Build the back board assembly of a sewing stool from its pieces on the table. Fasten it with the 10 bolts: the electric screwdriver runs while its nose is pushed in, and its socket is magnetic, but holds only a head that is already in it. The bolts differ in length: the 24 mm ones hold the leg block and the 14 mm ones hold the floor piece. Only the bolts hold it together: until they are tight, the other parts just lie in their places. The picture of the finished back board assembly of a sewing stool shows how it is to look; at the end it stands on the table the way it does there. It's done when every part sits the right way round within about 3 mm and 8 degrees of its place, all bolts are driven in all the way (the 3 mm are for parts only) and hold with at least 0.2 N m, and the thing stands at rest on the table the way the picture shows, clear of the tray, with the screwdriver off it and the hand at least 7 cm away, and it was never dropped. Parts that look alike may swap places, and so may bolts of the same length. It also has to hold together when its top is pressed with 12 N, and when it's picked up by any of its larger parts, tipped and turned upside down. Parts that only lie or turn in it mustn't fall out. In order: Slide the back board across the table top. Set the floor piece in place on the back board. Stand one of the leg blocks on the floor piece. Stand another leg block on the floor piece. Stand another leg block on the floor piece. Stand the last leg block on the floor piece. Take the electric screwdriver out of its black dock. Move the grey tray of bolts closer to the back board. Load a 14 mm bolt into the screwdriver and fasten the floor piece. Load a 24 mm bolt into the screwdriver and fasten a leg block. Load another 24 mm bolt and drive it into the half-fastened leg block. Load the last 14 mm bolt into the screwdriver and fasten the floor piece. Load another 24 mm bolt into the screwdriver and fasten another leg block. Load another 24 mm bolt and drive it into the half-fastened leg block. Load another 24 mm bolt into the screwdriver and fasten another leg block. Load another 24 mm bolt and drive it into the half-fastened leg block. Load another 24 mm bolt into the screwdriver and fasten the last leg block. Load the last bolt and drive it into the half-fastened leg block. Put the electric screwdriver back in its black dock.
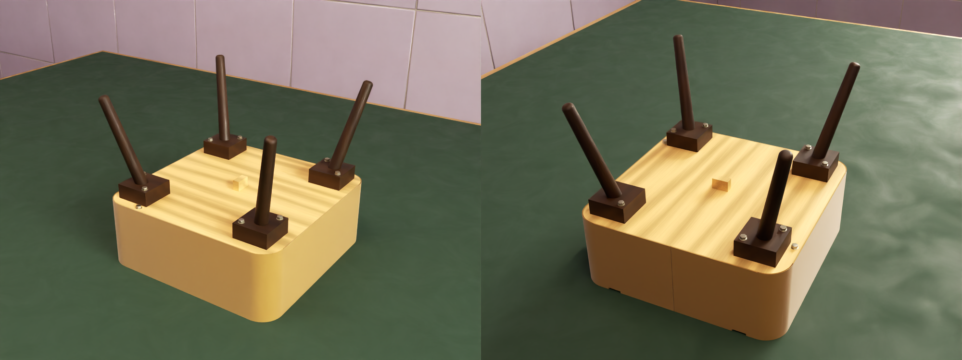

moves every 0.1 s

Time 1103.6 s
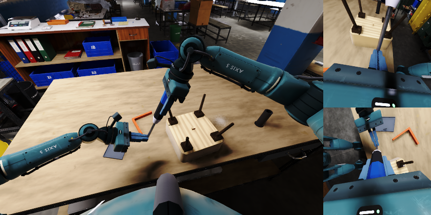C543 R502584337466594494486501599032e584548306 L490620340586546520522502402002e384580269 E502543

hold
hold
L502496501
L502499500
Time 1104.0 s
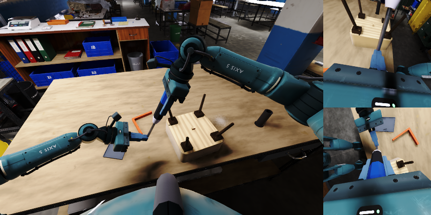C543 R502584337466594495487501599031e585548306 L490619340587546520521502402000e384580269 E502543

L501502500
L500502500
hold
hold
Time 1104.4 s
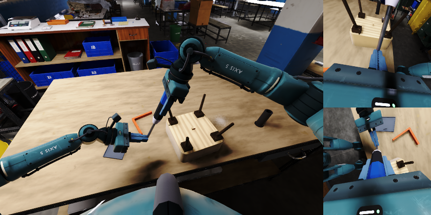C543 R501584337466594494486502599032e584549306 L490621340587545520521502402001e385581268 E502543

L501499500500500500508
hold
hold
hold
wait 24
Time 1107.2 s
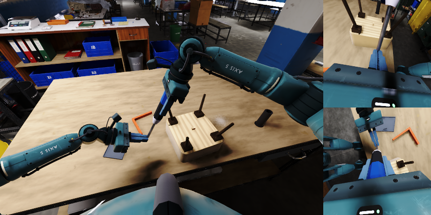C543 R501584337466594494486501599032e584549306 L490621340587546520521502402002e385581269 E502543

L500499500500500499514
L501499500500500499506
hold
L500500499
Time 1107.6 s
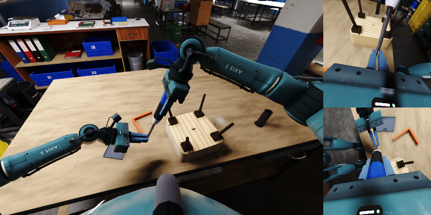C543 R501584337466594494486502599032e584549306 L491621340587545520521501402007e385581269 E502543

hold
L496500499500500500500
R500499500 L491500498
R505499503500500499500 L486502498495498503500
